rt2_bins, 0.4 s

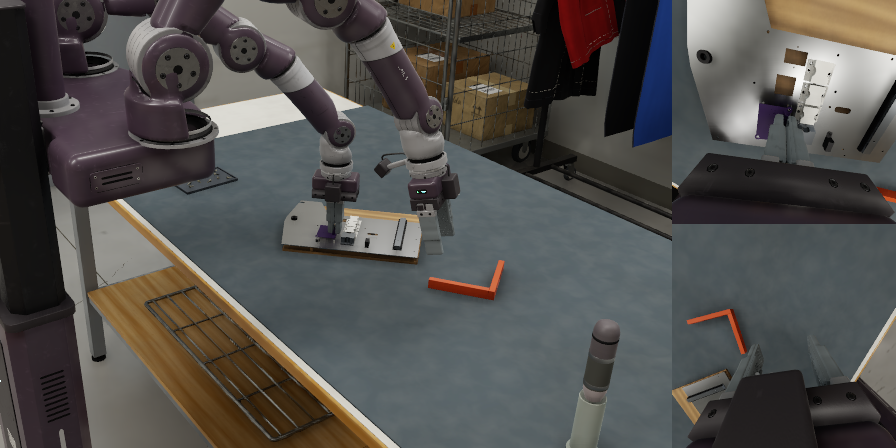R 483 -330 187, 13 -21 -97, -85 -53 0, 64. L 528 37 42, 1 0 -100, 69 -72 0, 5. Base. Camera -418 -1230 845, 53 71 -45, 81 -59 2

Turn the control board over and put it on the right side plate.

0 128 128 128 128 128 128 80 129 127 128 129 127 130 240 128 128 128
